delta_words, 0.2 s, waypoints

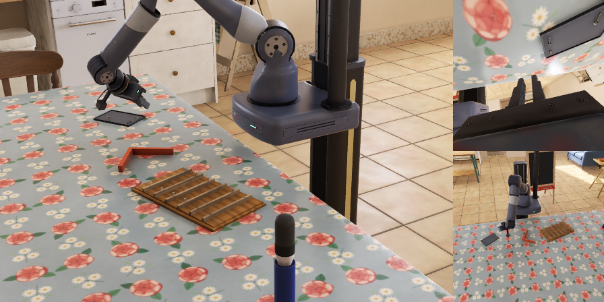R -288 692 2000, 41 69 59, -80 -5 60, 16. Base. Camera 773, -1 40 92, 100 3 0

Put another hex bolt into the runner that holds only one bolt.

R left 23 away 43 tipnear 6 ccw 5 tipright 5 B500500500
